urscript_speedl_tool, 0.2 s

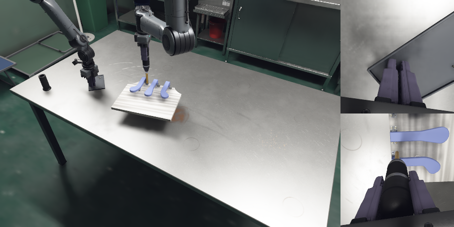R -121 635 1119, -1 100 0, -14 0 -99, 36. L -461 882 1208, -6 100 3, 50 0 86, 7. Base. Camera 900, 1 68 74, 100 -1 0

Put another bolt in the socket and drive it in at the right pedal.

speedl(in_tool([-0.003, -0.002, 0.007, 0.00, 0.00, 0.00]), a=5) # right
rq_move(255) # right
speedl(in_tool([0.000, 0.000, 0.007, 0.00, 0.00, 0.00]), a=5) # left
rq_move(232) # left
set_base([0.000, 0.000, 0.00])
